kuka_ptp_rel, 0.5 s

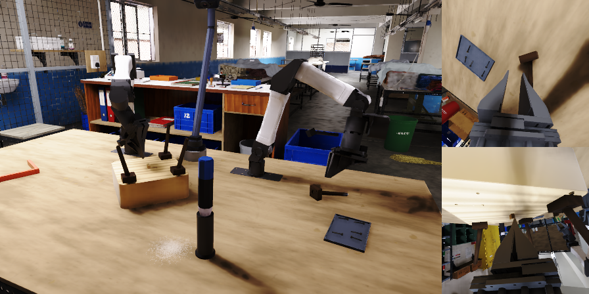R joints 36 -3 118 25 62 -30, 328 -31 871, 18 71 -68, -97 25 1, 0. L joints -84 14 101 68 66 19, 173 568 850, 40 -9 -91, -90 -24 -37, 26. Camera 1135 604 1220, -88 -37 -30, -39 92 2

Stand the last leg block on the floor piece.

L: PTP_REL {A1 -8.21, A2 7.98, A3 -0.18, A4 0.23, A5 -2.87, A6 5.43}
